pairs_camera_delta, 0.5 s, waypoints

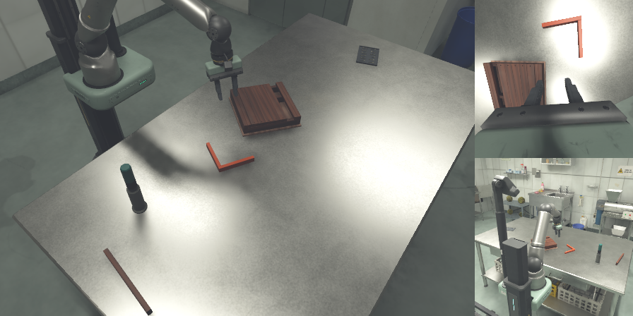R -33 -217 1189, 10 74 66, -94 29 -18, 44. Base. Camera 933, 0 -66 -75

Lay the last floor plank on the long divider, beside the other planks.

position x=-94 y=+86 z=-142 rotation rx=-10.2 ry=+0.1 rz=-9.7
